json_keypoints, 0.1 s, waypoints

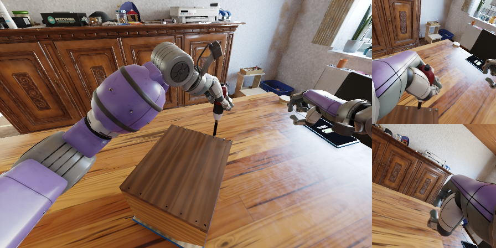R 539 -350 302, 52 13 -85, 85 0 52, 2, tips 18 34 107, 18 59 108, 6 43 74, -10 41 66. L 546 -148 337, -18 -66 -73, -98 17 8, 0, tips 14 -41 122, 24 -46 124, 6 -47 122, -11 -44 55. Base. Head -3 38. Camera 172 -4 567, 78 -4 -62, -5 -100 0
{"right": {"points": [477.5, -365.6, 404.2, 530.1, -350.5, 296.8, 548.8, -350.5, 308.2], "thumb": [17.5, 34.5, 106.6], "index": [18.1, 59.3, 108.1], "middle": [6.3, 43.3, 74.2], "ring": [-10.0, 40.5, 66.0]}, "left": {"points": [567.2, -68.8, 424.6, 536.0, -146.2, 337.8, 555.7, -149.6, 336.1], "thumb": [14.5, -41.2, 122.5], "index": [23.6, -45.7, 124.0], "middle": [6.1, -47.1, 121.5], "ring": [-10.6, -43.6, 55.0]}, "base": [0.0, 0.0, 0.000], "head": [-0.048, 0.668]}

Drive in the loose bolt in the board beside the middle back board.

{"right": {"points": [477.8, -365.1, 403.9, 530.4, -350.0, 296.6, 549.1, -350.1, 307.9], "thumb": [17.6, 34.0, 106.6], "index": [18.0, 58.9, 108.1], "middle": [6.3, 43.4, 73.4], "ring": [-10.0, 40.5, 66.1]}, "left": {"points": [567.1, -68.9, 420.0, 536.0, -146.0, 332.9, 555.6, -149.4, 331.2], "thumb": [17.6, -67.2, 110.4], "index": [17.5, -30.9, 116.1], "middle": [3.7, -32.2, 109.5], "ring": [-10.4, -43.7, 56.8]}, "base": [-0.2, 0.4, 0.001], "head": [-0.043, 0.669]}
